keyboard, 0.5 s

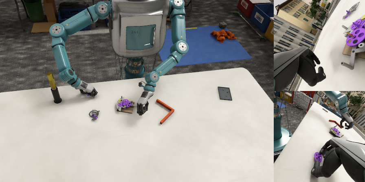R -265 1119 1021, 0 98 17, 98 4 -21, 17, tips 17 24 106, 17 68 108, 6 43 69. L 80 1073 836, 11 89 -45, 52 33 79, 4, tips 18 -33 106, 18 -61 108, 7 -43 74. Base. Camera 1876, 3 72 69, 100 -4 0

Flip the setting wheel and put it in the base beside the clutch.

R> r14 l1 x1 middle 0 1 -2 L> d1 r14 w2 k1 q1 j2 z17 thumb -1 13 1 index -2 -14 0
